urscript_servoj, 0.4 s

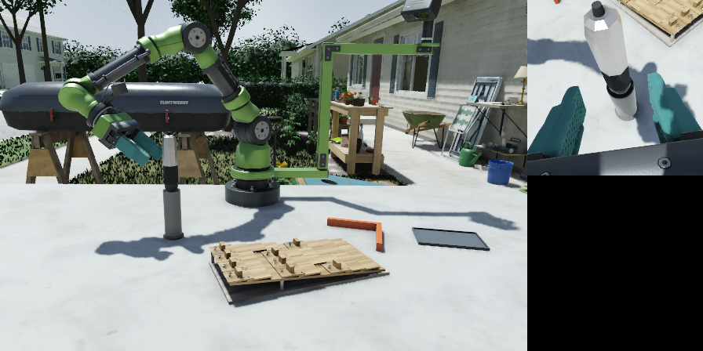R joints 51 33 -10 89 -7 127 -11, 286 -230 190, 18 78 -60, 97 -22 0, 60. Camera 1157 4 359, -97 2 -24, 2 100 1
servoj([0.8980, 0.5819, -0.1663, 1.5491, -0.1250, 2.2199, -0.1904])
rq_move(93)

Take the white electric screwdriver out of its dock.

servoj([0.8884, 0.5800, -0.1694, 1.5628, -0.1139, 2.2018, -0.1813])
